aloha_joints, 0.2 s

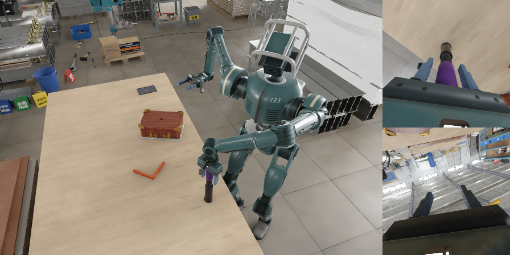R joints 37 137 -135 117 68 91 9, 88 -547 292, 99 -17 0, 17 99 0, 67. L joints 106 -1 -123 76 -64 64 -114, 479 -36 166, 0 0 -100, 0 -100 0, 62. Torso joints 404. Base. Camera 1149 453 1185, -57 -51 -65, -65 76 -2
[1.858, -0.014, -2.140, 1.328, -1.111, 1.118, -1.991, 0.57, 0.643, 2.393, -2.359, 2.041, 1.188, 1.596, 0.160, 0.61, 0.404, 0.000, 0.000, 0.000]

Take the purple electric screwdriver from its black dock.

[1.845, -0.018, -2.146, 1.322, -1.119, 1.110, -1.990, 0.57, 0.641, 2.393, -2.357, 2.042, 1.189, 1.594, 0.160, 0.61, 0.404, 0.000, 0.000, 0.000]
